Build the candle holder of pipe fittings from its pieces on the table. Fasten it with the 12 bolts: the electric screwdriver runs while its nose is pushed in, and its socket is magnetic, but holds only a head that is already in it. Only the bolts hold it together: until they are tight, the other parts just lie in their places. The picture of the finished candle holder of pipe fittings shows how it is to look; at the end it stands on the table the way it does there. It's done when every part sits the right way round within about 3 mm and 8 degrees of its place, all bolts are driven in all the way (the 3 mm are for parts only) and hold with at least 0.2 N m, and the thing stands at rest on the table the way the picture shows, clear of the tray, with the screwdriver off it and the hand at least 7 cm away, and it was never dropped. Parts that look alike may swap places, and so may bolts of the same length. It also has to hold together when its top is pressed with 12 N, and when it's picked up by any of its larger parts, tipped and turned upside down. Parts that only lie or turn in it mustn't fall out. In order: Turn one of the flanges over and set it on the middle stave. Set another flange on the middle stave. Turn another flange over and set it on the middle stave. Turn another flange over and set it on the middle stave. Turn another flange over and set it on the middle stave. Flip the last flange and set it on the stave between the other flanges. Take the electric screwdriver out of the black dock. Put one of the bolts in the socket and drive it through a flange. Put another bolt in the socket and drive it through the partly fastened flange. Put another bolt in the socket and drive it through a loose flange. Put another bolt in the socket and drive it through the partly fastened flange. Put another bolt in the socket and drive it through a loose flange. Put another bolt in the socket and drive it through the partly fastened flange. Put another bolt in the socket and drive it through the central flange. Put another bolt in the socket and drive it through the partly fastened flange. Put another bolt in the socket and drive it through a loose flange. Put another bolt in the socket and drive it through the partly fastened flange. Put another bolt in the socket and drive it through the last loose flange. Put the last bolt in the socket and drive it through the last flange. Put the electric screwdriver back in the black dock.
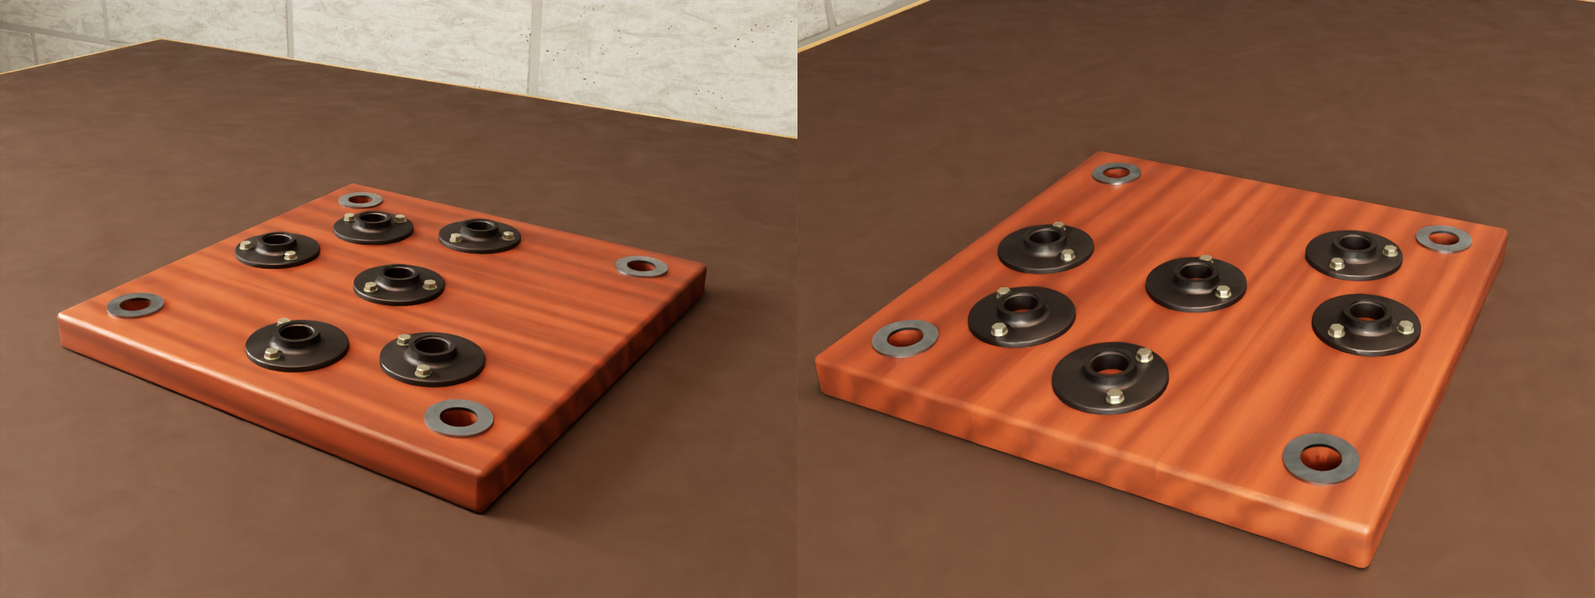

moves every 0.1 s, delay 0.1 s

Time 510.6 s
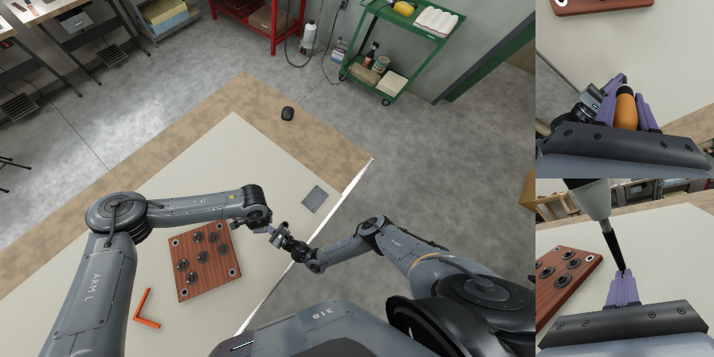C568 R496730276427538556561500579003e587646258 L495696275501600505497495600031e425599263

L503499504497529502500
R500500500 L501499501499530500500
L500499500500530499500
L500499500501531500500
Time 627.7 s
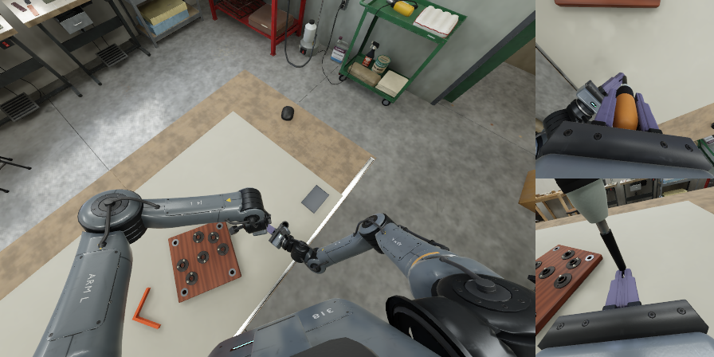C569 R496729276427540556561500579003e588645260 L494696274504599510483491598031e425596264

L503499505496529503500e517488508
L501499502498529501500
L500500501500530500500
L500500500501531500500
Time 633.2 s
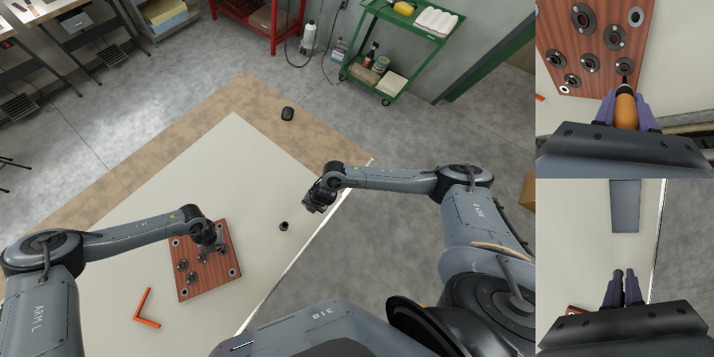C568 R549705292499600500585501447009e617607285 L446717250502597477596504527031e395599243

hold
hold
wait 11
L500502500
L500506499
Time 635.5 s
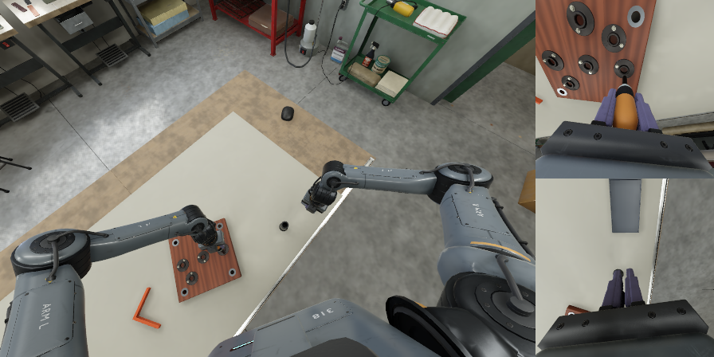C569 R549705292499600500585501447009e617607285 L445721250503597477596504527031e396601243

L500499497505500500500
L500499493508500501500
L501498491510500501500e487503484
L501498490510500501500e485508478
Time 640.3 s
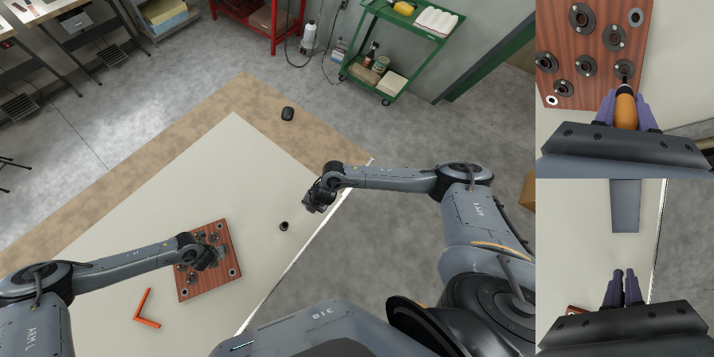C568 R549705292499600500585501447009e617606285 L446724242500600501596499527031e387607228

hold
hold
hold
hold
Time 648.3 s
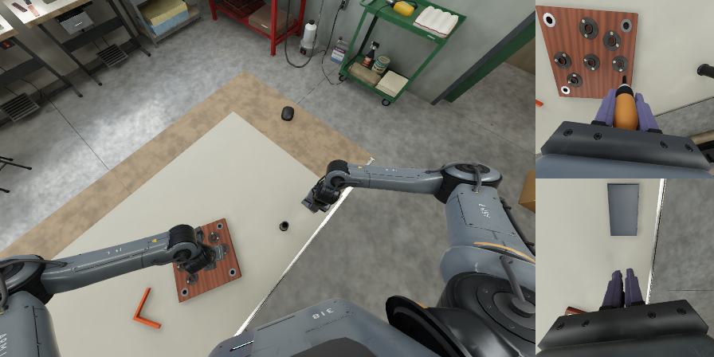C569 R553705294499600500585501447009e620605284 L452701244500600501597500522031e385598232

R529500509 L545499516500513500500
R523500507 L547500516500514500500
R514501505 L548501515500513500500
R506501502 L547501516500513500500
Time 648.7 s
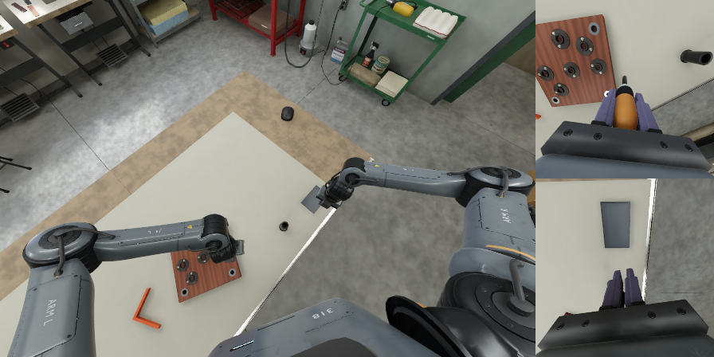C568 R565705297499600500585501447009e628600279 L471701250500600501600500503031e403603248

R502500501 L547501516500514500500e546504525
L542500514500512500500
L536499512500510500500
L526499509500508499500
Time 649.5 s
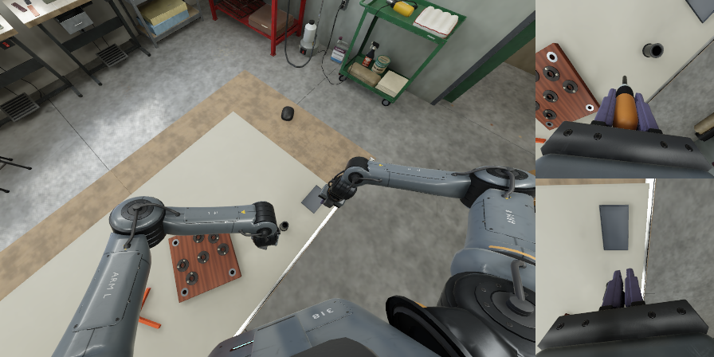C568 R566705298499600500585501447009e629599279 L500702260501600501597500476031e431606262

hold
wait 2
B500497504
B500488515
B500477529
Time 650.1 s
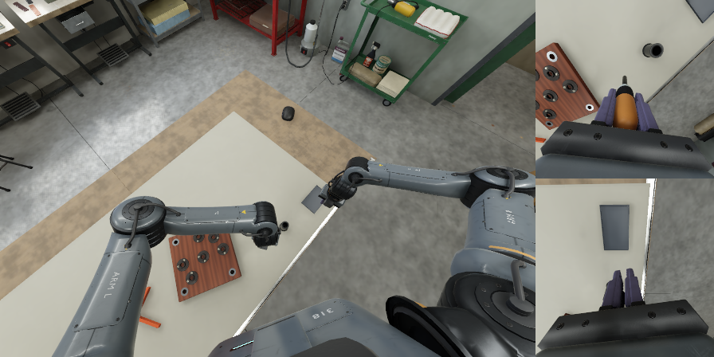C569 R566705298499600500585501447009e629599279 L500702260501600501597500476031e431606262

B500466542
B500457553
B500450562
B501446569
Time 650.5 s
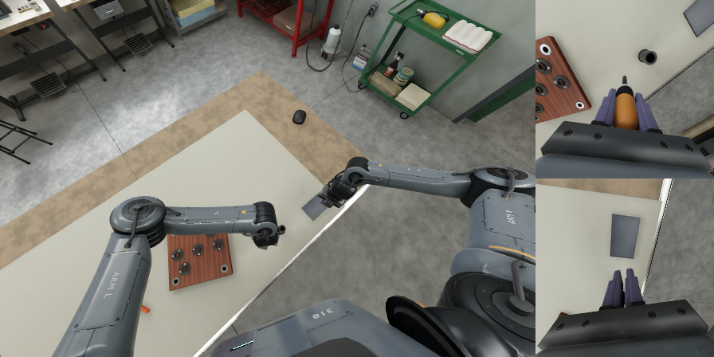C569 R566702299499600500585501448009e628596278 L500699260501600501597500477031e430603263

B502444572
B502443572
B501446568
B501451562
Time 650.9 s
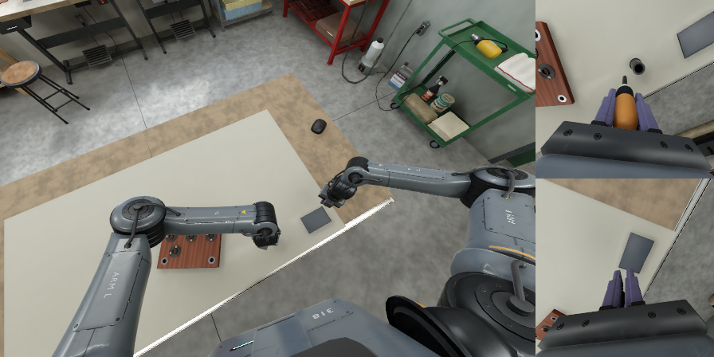C569 R563695299499600500585501447009e625590280 L496692261501600501597500476031e428596263

B501458553
B500466543
B500477530
B500488516
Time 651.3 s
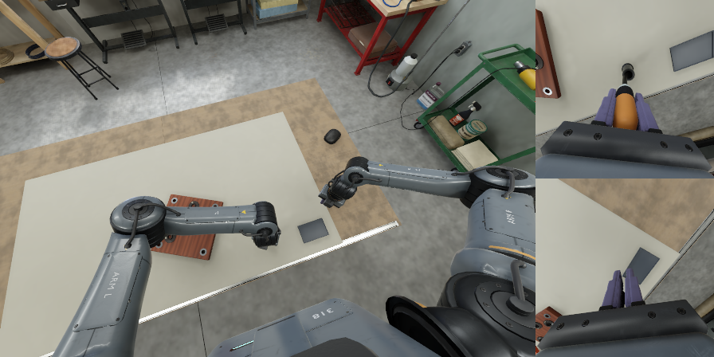C569 R565701298499600500585501447009e626595279 L498698260501600501597500475031e429602262

hold
hold
hold
hold
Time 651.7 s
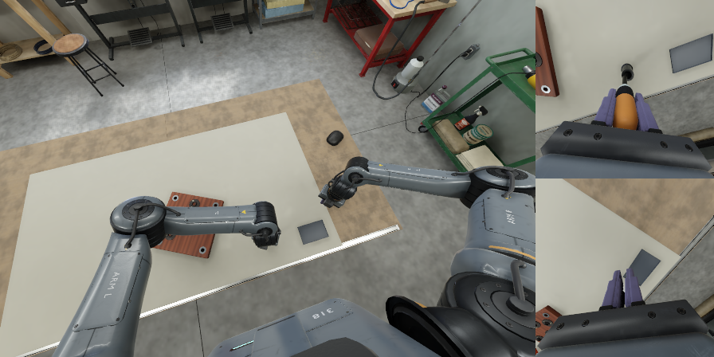C569 R564701298499600500585501447009e627595279 L498698260501600501597500475031e429602262

hold
hold
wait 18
L500500500500498500500
L501502500500494500500
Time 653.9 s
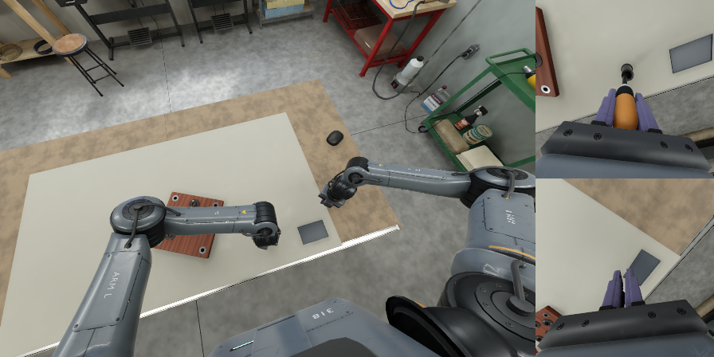C569 R564701298499600500585501447009e627595279 L498698260501600501597500475031e429602262

L502504500500487500500
L503506501500479500500
L503509501500474500500
L504514500500474500500
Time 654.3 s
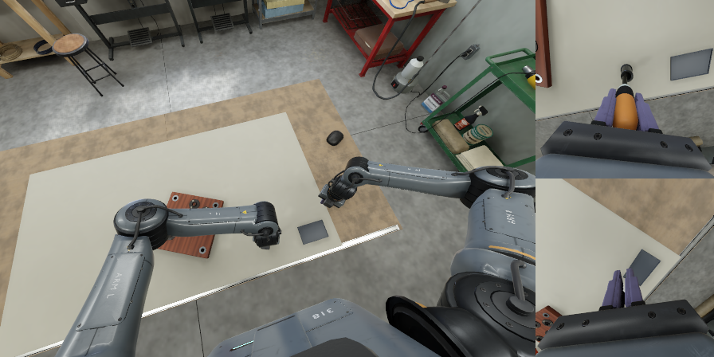C569 R564701298499600500585501447009e627595279 L499700260500600501600500495031e430605261

L503519500500479500500
L503522501500488500500
L501523501500494500500
L500523501
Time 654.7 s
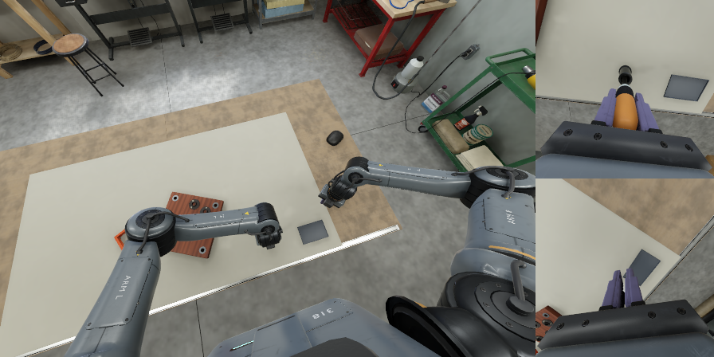C569 R564701298499600500585501447009e627595279 L500709260500600501597500526031e432612257

L500522500
L500520499
L500517499
L500513500
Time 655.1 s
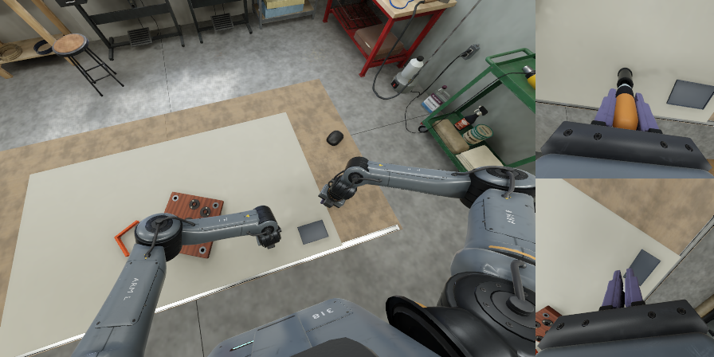C569 R564701298499600500585501447009e627595279 L500719260500600501596500528031e433616254

L500509500
L500507500
L500506499
L500503499
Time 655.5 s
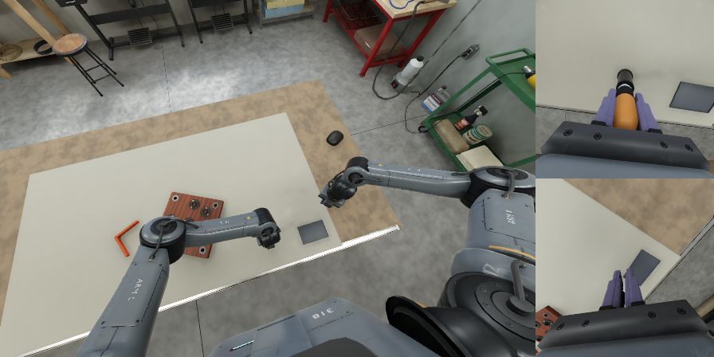C569 R564701298499600500585501447009e627595279 L500723260500600501596500527031e435618253

L500501499
hold
L499500500
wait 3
L499500500500500500531
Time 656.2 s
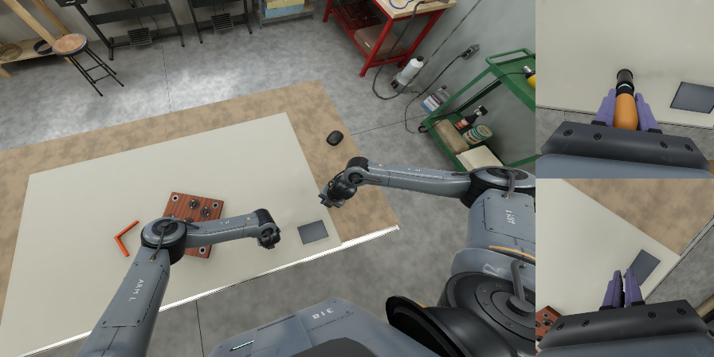C569 R564701298499600500585501447009e627595279 L500725260500600501596499527031e435619253

hold
hold
hold
hold
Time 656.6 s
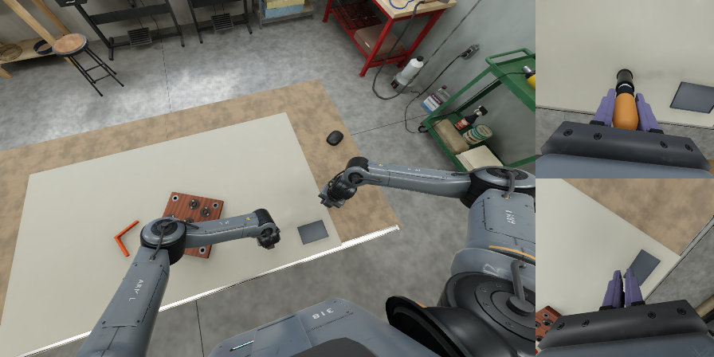C569 R564701298499600500585501447009e627595279 L500725260500600501596499527041e434619253

hold
hold
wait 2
L500498499
L501494499
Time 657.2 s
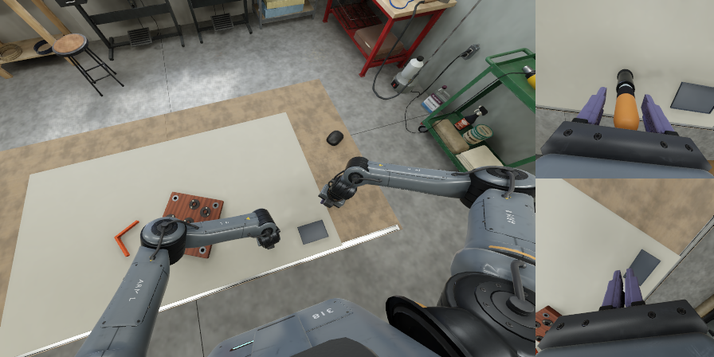C569 R564701298499600500585501447009e627595279 L500725260500600501596499527062e435619253

L501487501
L500480502
L500470501
L500462501
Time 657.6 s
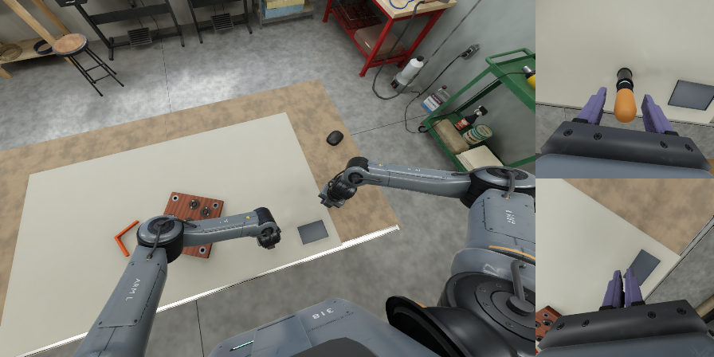C569 R564701298499600500585501447009e627595279 L500719260500600501596499527062e433617254

L500461500e495481511
L499466499e498477514
L500475499e501479513
L499485499
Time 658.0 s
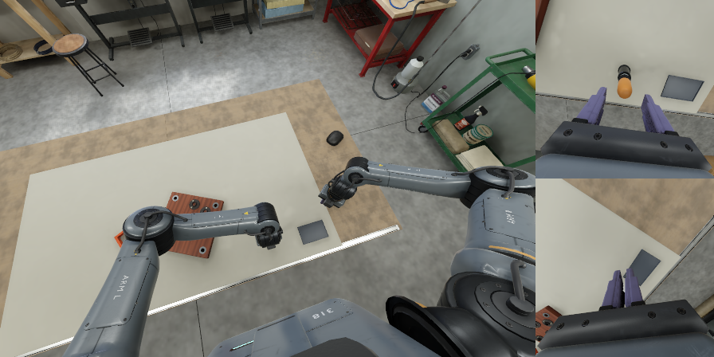C569 R564701298499600500585501447009e627596279 L500703260501600502596499527062e431609259

L500493499
hold
hold
L500500500
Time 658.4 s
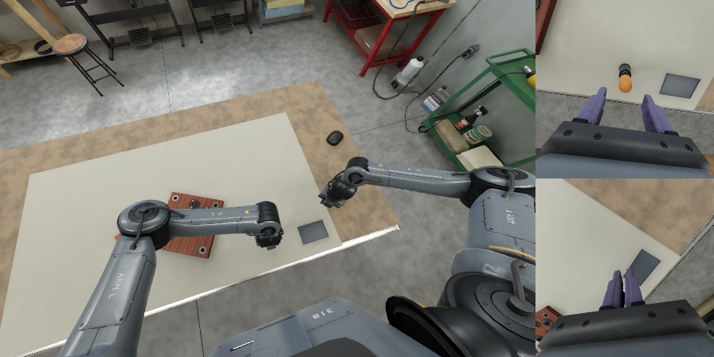C569 R564701298499600500585501447009e627595279 L500699259500600501596499527062e431605261

hold
hold
hold
hold
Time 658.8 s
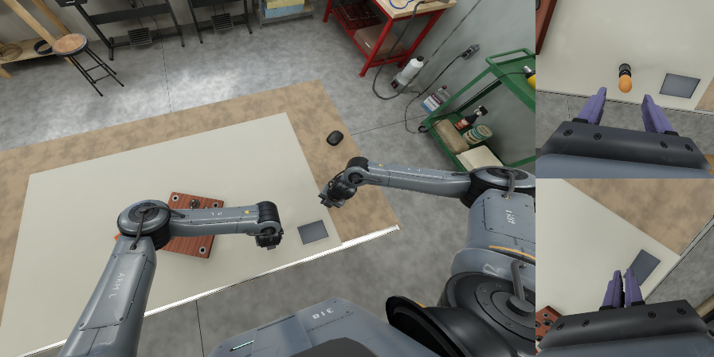C569 R564701298499600500585501447009e627595279 L500699259500600501596499527062e431605261

hold
hold
hold
hold
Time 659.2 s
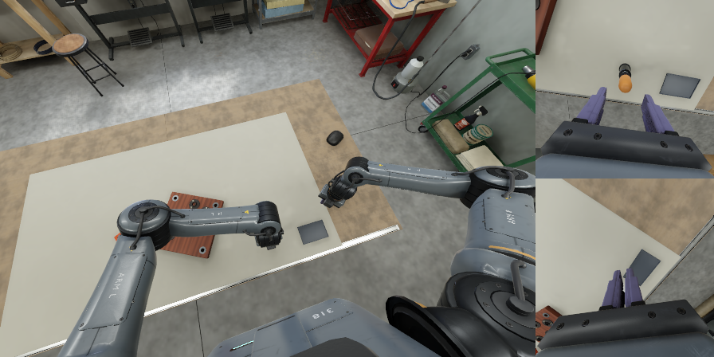C569 R564701298499600500585501447009e627595279 L500699259500600501596499527062e431605261

done
